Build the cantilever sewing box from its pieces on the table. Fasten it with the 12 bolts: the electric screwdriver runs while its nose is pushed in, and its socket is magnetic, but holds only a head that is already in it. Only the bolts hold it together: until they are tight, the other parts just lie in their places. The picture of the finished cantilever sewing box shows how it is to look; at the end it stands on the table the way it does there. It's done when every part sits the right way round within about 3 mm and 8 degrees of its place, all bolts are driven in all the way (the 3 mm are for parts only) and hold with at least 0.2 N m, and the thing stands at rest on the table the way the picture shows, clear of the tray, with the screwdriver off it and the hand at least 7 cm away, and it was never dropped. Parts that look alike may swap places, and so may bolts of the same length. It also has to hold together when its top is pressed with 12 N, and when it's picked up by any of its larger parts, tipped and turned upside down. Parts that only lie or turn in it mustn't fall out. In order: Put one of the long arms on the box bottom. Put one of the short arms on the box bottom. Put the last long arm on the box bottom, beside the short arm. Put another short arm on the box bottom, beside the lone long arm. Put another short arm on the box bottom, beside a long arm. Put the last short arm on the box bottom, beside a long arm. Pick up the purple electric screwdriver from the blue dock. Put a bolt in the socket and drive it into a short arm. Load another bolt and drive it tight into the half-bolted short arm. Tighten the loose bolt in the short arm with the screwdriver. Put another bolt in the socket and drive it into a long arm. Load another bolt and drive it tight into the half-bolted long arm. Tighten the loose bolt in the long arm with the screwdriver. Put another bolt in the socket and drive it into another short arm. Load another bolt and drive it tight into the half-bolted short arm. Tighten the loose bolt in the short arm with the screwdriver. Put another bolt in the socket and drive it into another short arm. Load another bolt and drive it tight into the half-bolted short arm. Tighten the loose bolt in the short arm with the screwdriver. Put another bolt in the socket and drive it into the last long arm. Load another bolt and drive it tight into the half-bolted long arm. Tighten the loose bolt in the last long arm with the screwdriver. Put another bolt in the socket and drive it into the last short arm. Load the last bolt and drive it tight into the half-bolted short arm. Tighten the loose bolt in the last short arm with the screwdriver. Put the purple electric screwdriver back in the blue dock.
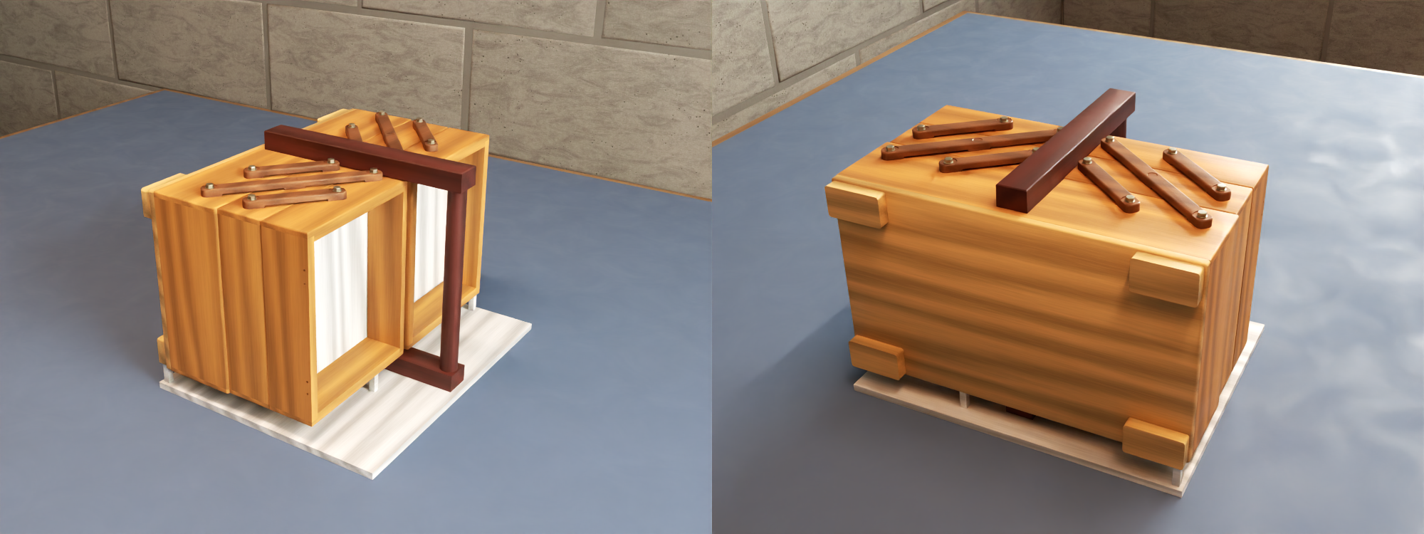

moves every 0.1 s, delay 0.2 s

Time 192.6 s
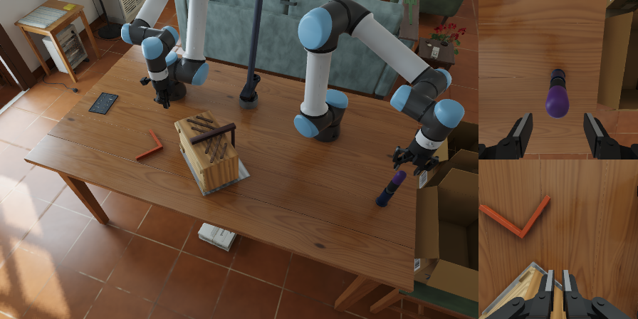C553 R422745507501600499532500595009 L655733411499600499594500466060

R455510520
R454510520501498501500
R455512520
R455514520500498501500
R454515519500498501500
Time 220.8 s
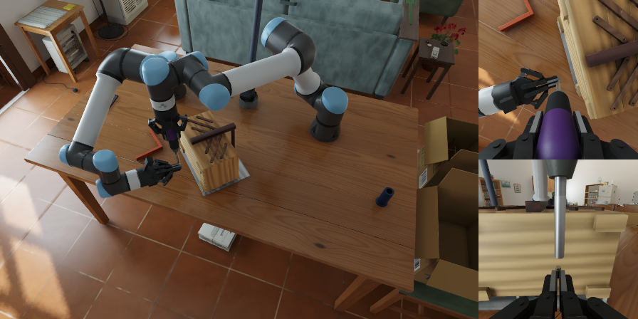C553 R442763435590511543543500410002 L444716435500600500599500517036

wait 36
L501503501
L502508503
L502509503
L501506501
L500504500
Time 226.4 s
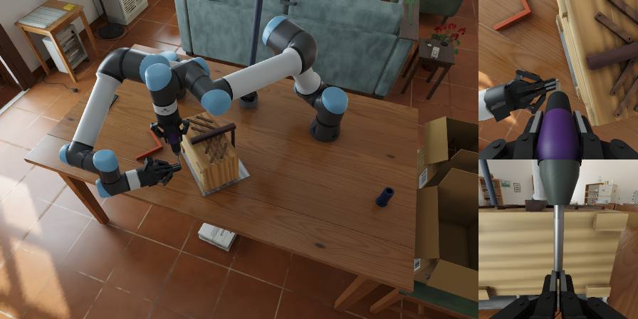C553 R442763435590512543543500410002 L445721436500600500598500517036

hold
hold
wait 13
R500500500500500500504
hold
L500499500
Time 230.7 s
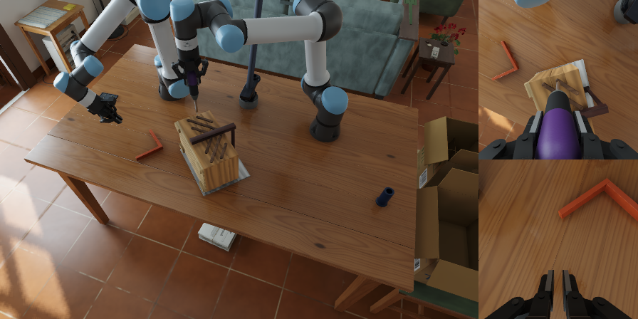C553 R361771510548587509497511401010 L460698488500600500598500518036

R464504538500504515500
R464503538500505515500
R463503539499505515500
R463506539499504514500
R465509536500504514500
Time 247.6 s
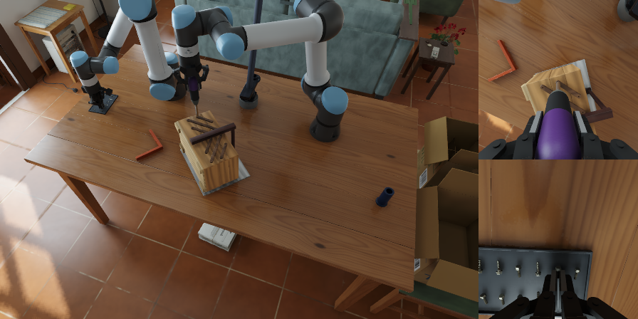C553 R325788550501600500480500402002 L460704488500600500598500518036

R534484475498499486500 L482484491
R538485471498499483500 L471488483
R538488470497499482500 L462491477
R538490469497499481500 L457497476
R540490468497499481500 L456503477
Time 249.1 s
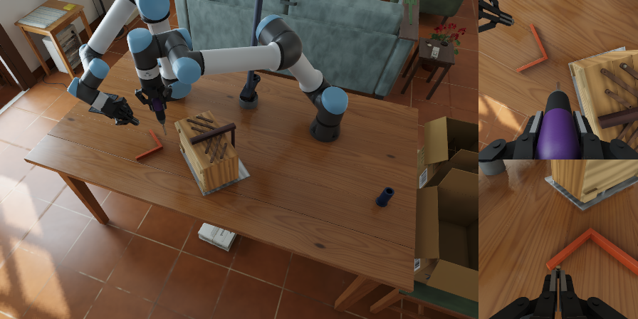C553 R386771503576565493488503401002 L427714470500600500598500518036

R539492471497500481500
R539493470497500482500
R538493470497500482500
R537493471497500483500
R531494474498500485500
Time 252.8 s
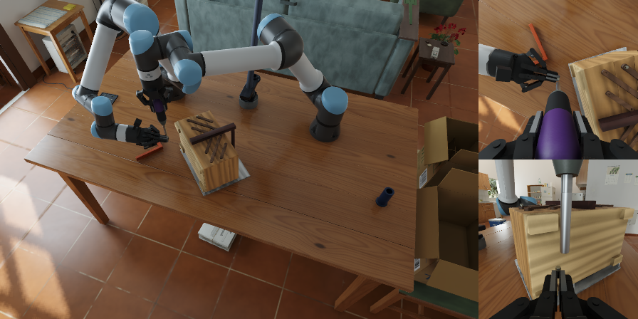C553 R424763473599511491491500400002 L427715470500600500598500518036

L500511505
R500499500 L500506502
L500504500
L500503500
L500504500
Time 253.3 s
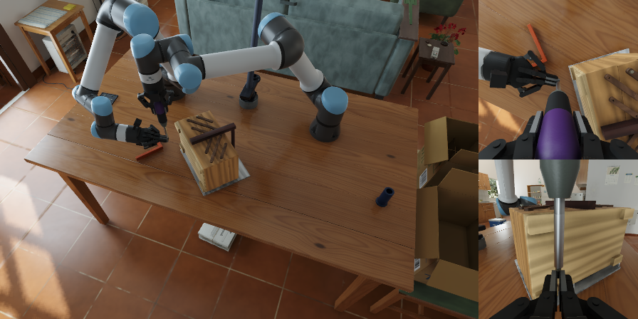C553 R424763473599511491491500400002 L427720472500600500598500518036

L500504500
L500504500
L500504500
L500504500
hold
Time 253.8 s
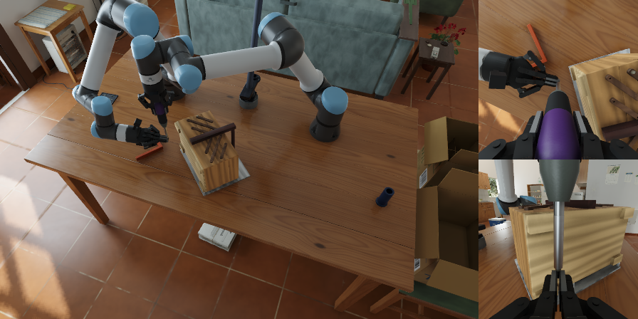C553 R424763473599512491491500400002 L427721472500600500598500518036

R500499500500499499500 L500504500
hold
hold
L499502500
L499501500
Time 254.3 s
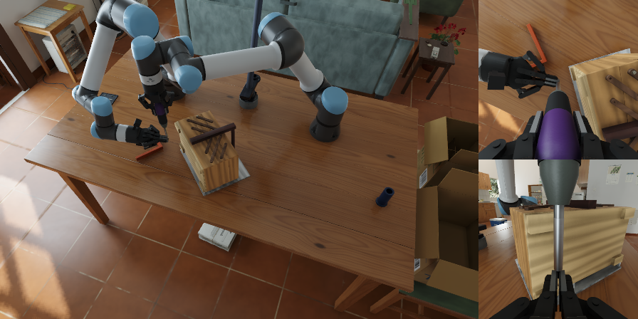C553 R424763473599512492492500400002 L427721472500600500598500518036

L500500500
L500499500
L500499500
hold
hold
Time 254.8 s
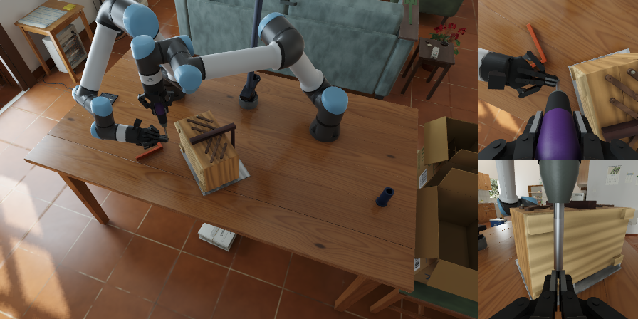C553 R424763473599511492492500400002 L427721472500600500598500518036

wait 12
R500500500500500500514
R500500500500500500504
hold
R497500499 L500495500
R493500501 L500492499
R484500505500501502500 L500487499
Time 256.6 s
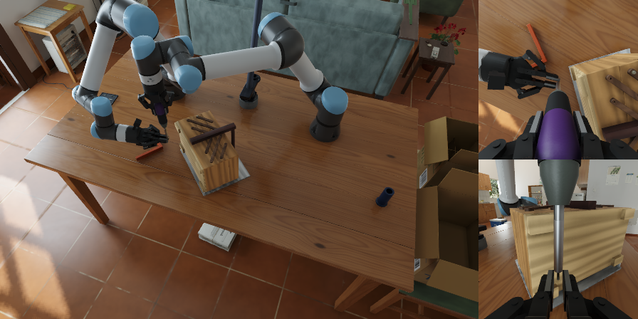C553 R424763472599511492492500400010 L427721472500600500598500518036

R475500511501501505500 L500482499
R468502518501500510500 L501474501
R463504524502500513500 L504468501
R461506530502501515500 L511463502
R462507533502501517500 L520465503
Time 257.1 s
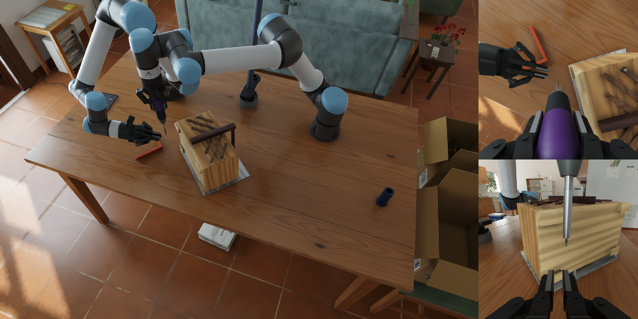C553 R413764477598519491491500400010 L427713472500600500598500518036

R462506536503500518500 L532470506
R464505536503500518500 L541479508
R463505536503500518500 L546487510
R462505536503500518500 L548492512
R463504537503500518500 L549495513
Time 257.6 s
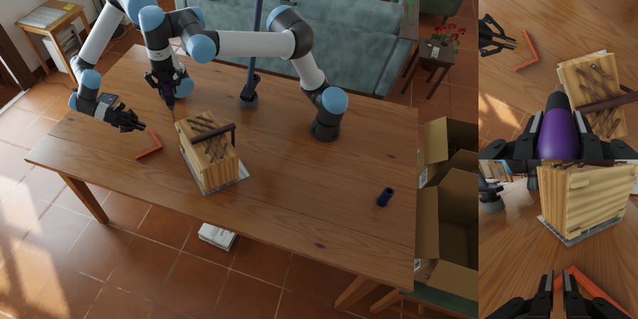C553 R392767495588547490488501401010 L440697474500600500598500518035

R465503537503500518500 L547497511
R464503538503500519500 L542499507
R462503538504500519500 L535500505
R463504537504500518500 L524502504
R463504538503500518500 L517504504
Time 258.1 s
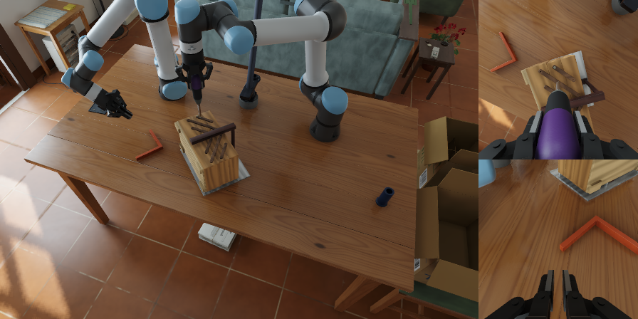C553 R372769516568573491485501401010 L466695480499600500598501518036

R464505537503500517500 L510504502
R462505535504501518500 L504502501
R461505536504501518500 L501500501
R462505537503500518500
R464508537503500518500 L500499500
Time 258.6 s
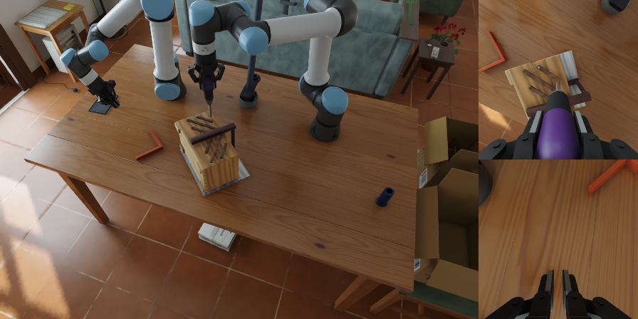C553 R351771536542591494483501402010 L475698481500600500598500518036

R465510537504501518500
R469513533504501516500
R473516528503500515500
R481517519502500511500
R488516513502500508500
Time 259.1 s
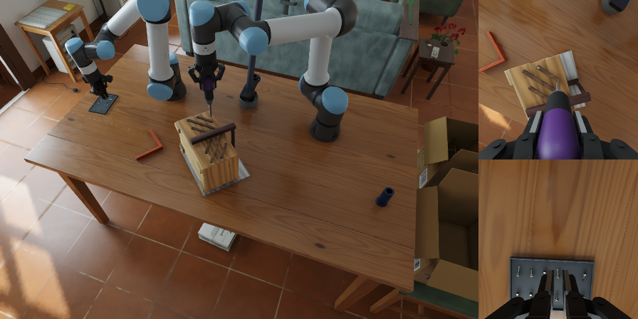C553 R332776556512599498481500402010 L475698482500600500598500518036

R494512507
R498508502
R499505500
R500502500500500501500
hold
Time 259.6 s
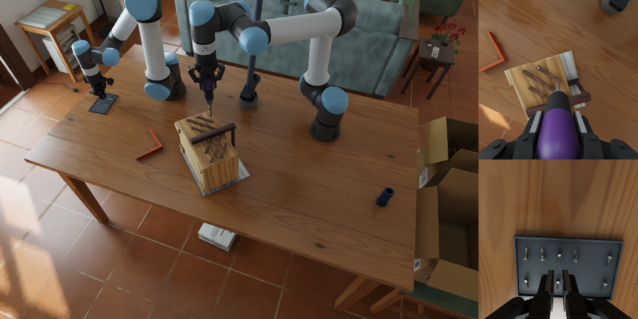C553 R326783562501600500481500402010 L475698482500600500598500518036

hold
hold
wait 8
L500500500
L500502500
L500503500
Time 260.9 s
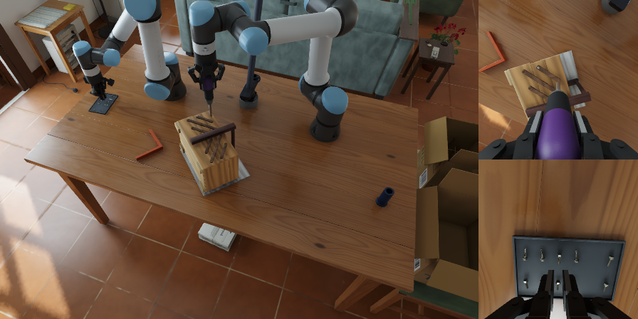C553 R326784562500600500481500402010 L475698482500600500598500518036

L500503500
L501503500
L501504500
L500504500
L500503500
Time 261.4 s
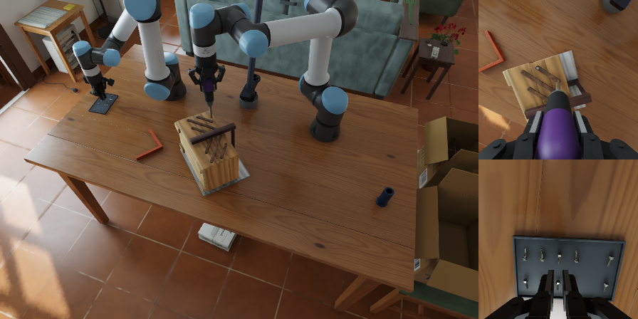C553 R326784562500600500481500402010 L475700482500600500598500518036

L500503500
L500502500
L500502500
L500502500
L500503500
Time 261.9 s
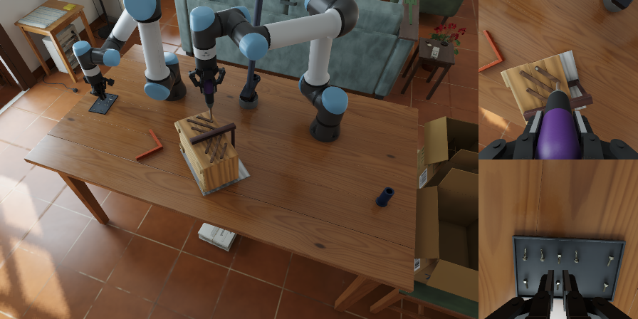C553 R326784562500600500481500402010 L475702482500600500598500518036

L500503500
L500499500
hold
hold
hold
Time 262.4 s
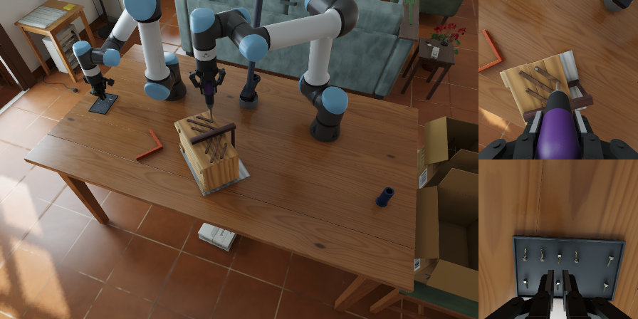C553 R326784562500600500481500402010 L475703482500600500598500518036

hold
hold
hold
hold
hold
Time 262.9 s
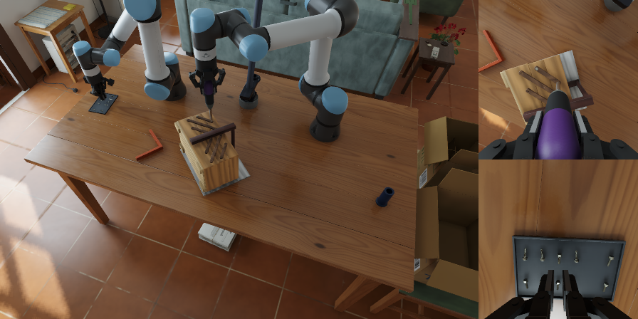C553 R326784562500600500481500402010 L475703482500600500598500518036

hold
L500498500
hold
L500498501
L500499501
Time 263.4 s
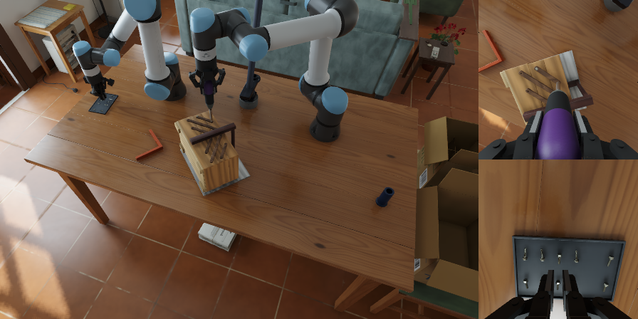C553 R326784562500600500481500402010 L475703482500600500598500518036

L500501500
L500502500
L500501500
L500499500
hold
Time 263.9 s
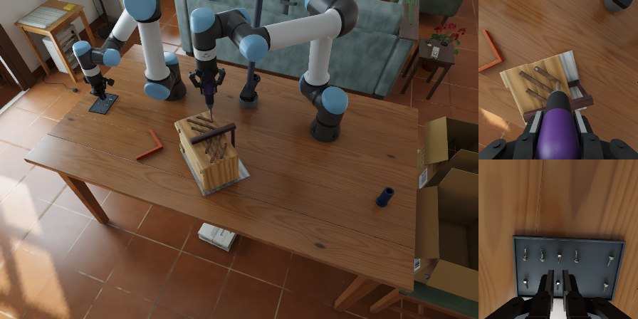C553 R326784562500600500481500402010 L475704482500600500598500518036

hold
hold
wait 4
L500500500
L500501500
L500503500
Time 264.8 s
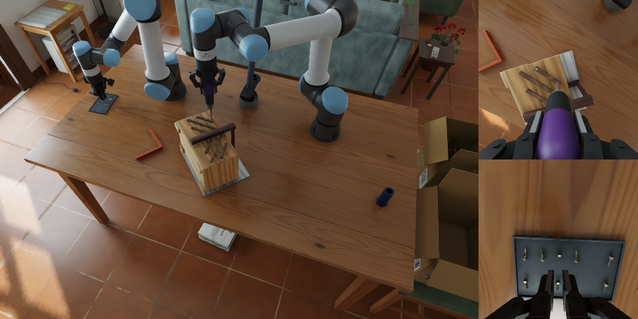C553 R326784562500600500481500402010 L475704482500600500598500518036

L500505500
L500505500
hold
hold
hold
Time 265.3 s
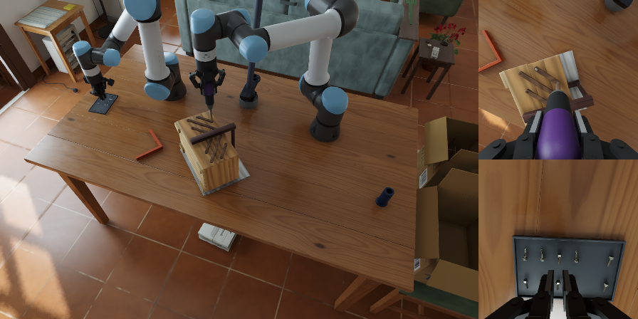C553 R326784562500600500481500402010 L475704482500600500598500518036

hold
hold
hold
hold
hold
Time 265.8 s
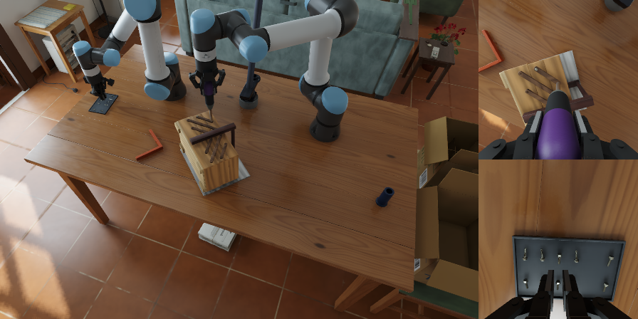C553 R326784562500600500481500402010 L475704482500600500598500518036

hold
L500503500
hold
hold
hold
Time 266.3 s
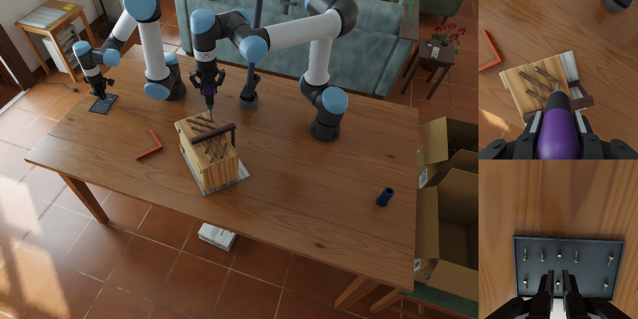C553 R326784562500600500481500402010 L475704482500600500598500518036

hold
hold
hold
hold
L500503500
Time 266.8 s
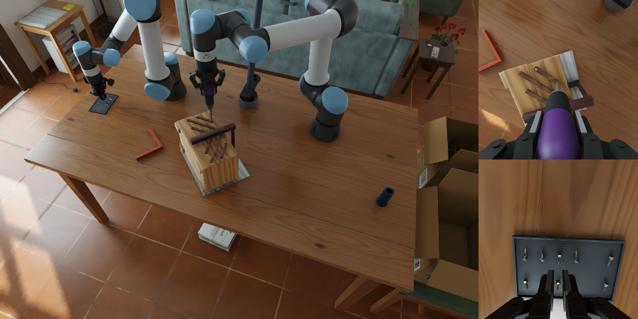C553 R326784562500600500481500402010 L475704482500600500598500518036

L500504500
hold
hold
hold
L500504500
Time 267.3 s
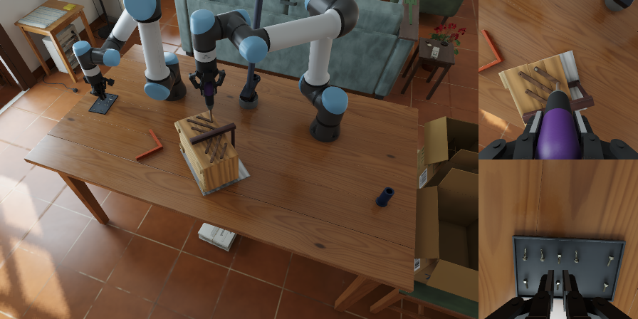C553 R326784562500600500481500402010 L475705482500600500598500518036

hold
hold
hold
L500504500
hold
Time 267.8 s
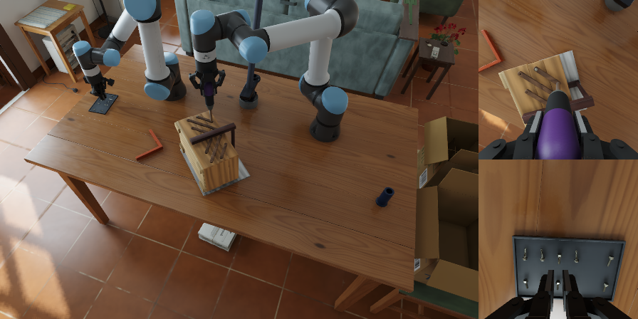C553 R326784562500600500481500402010 L475705482500600500598500518036

hold
hold
L500504500
hold
hold
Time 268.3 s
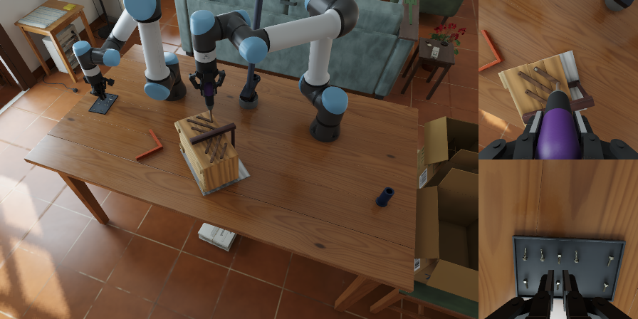C553 R326784562500600500481500402010 L475705482500600500598500518036

hold
hold
L500504500
hold
hold
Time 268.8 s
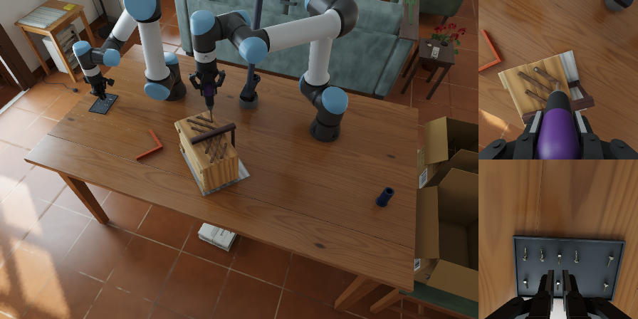C553 R326784562500600500481500402010 L475705482500600500598500518036

hold
L500504500
hold
hold
L500504500
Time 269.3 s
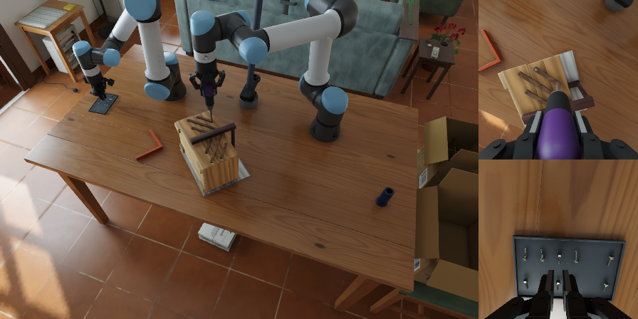C553 R326784562500600500481500402010 L475706482500600500598500518036

hold
hold
hold
hold
hold
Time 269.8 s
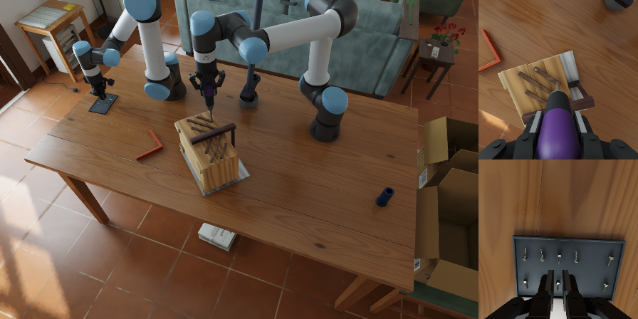C553 R326784562500600500481500402010 L475706482500600500598500518036

hold
hold
hold
hold
hold
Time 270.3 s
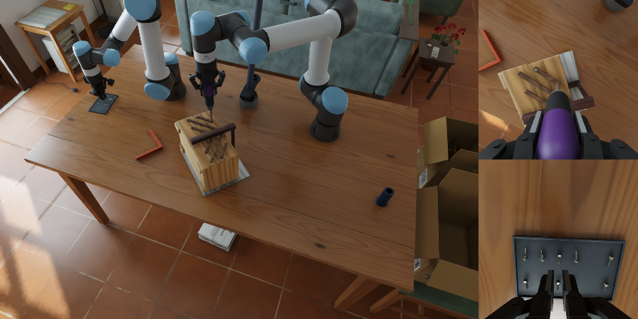C553 R326784562500600500481500402010 L475706482500600500598500518036

hold
L501502500
L501500500
L501496500
L500491501
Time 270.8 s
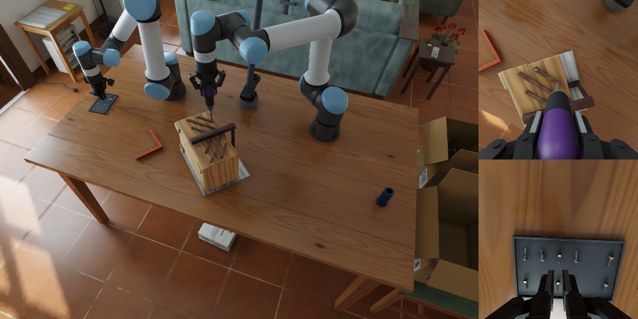C553 R326784562500600500481500402010 L475705482500600500598500518036

L494487504
L485485508
L478489510
L474493511
L477499509
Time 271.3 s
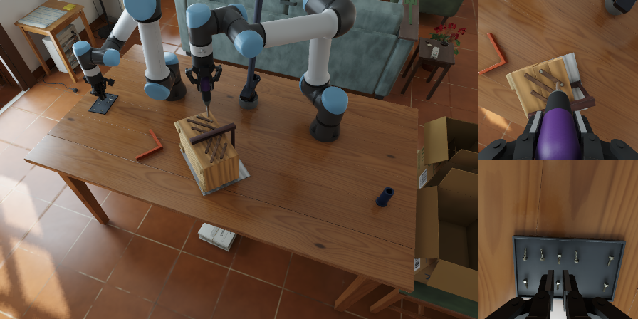C553 R326784562500600500481500402010 L471700484500600500598500518036

L481503508
L487504506
L492502504
hold
hold
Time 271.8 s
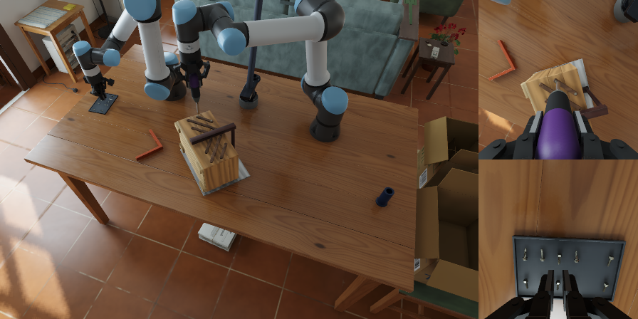C553 R326784562500600500481500402010 L461701488500600500598500518036

hold
L500499500
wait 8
L499502499
L499504498
L499507498
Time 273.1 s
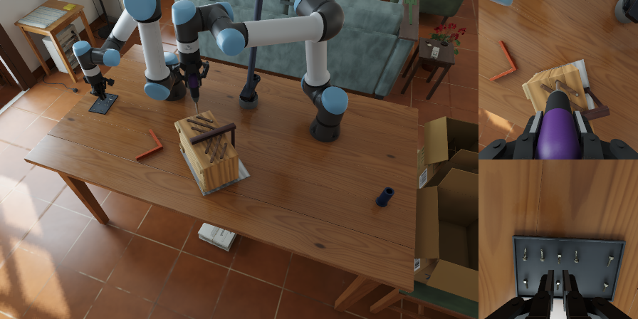C553 R326784562500600500481500402010 L460701489500600500598500518036

L499507500
L500508500
L500507500
L500506500
hold
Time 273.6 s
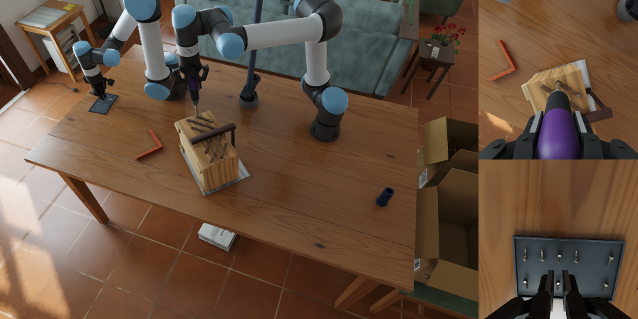C553 R326784562500600500481500402010 L460704488500600500598500518036

hold
hold
L500504500
hold
L500504500
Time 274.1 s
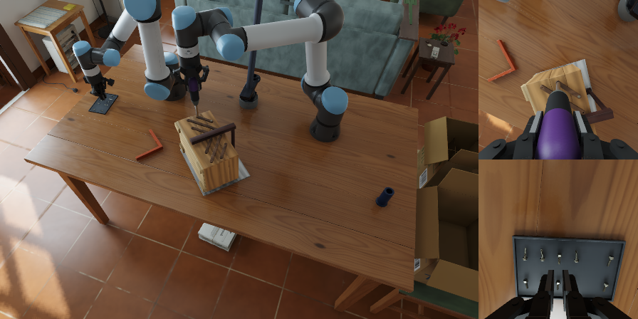C553 R326784562500600500481500402010 L460705488500600500598500518036

hold
hold
L500504500
hold
hold
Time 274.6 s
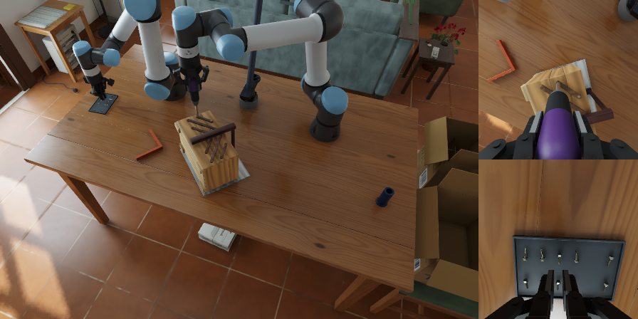C553 R326784562500600500481500402010 L460705488500600500598500518036

hold
L500504500
R501502499
R502503499500501500500
R503504499
